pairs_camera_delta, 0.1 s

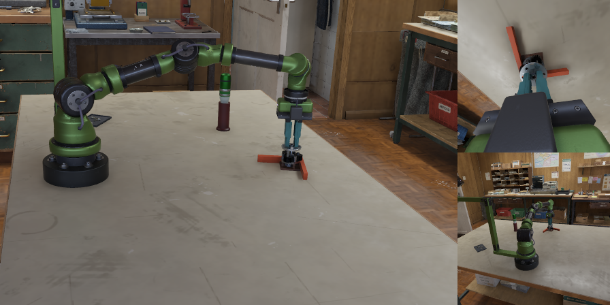R 180 -31 1744, -5 94 34, -100 -4 -4, 14. Camera 633, 5 -94 -34

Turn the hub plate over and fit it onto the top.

position x=+0 y=+2 z=+2 rotation rx=+0.5 ry=-0.6 rz=+0.3 grip=-14
